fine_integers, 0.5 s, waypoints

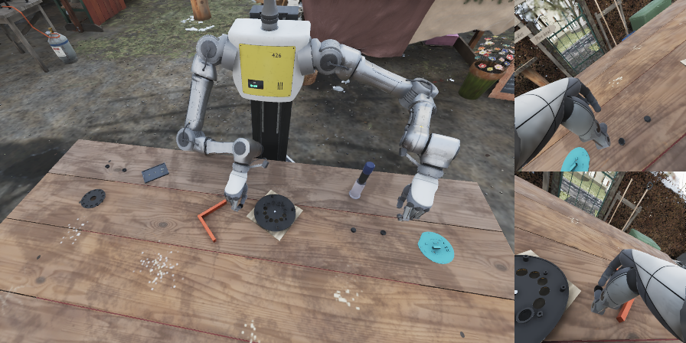R 575 -36 56, 12 8 -99, 94 -32 9, 3, tips 18 38 122, 18 65 124, 7 49 68, -11 47 60. L 580 514 164, 5 -11 -99, -98 17 -7, 14, tips 16 -30 122, 18 -72 123, 7 -47 79, -10 -44 71. Base. Camera 1037 129 870, -62 -12 -78, -17 99 -2
57452,-3617,5615,25408,18224,2315,324,1760,3773,12172,1832,6545,12420,678,4889,6777,-1085,4699,6044,58003,51371,16372,19882,-23792,1792,1372,1626,-2955,12175,1790,-7216,12304,698,-4678,7944,-1037,-4371,7088,0,0,0

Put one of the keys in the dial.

59743,6907,5615,24729,19330,2372,19,1709,4364,12014,1928,5868,12087,678,4891,6817,-1080,4595,6158,58526,54298,5372,19362,-24161,2156,1740,1533,-2716,12209,1723,-7494,12360,691,-4688,8004,-1035,-4374,7131,45,-7,-4
